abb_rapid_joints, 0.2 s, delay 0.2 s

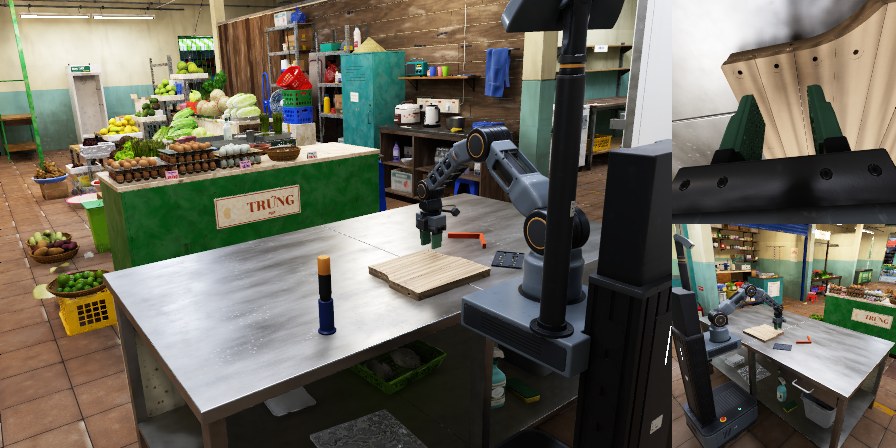R joints 9 48 80 -1 52 -99, 596 -86 830, -1 -2 -100, -100 -2 1, 41. Torso joints 455. Base. Camera -700 1111 1415, 81 -51 -28, -54 -84 -4
MoveAbsJ [8.9,48.4,80.2,-1.2,51.5,-99.1], vmax, fine, tool0;
g_MoveTo 41.3;
Set_torso [455.0];
Set_base [0.0,0.0,0.0];

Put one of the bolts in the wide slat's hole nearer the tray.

MoveAbsJ [8.8,46.9,81.5,-4.3,51.3,-95.1], vmax, fine, tool0;
g_MoveTo 26.3;
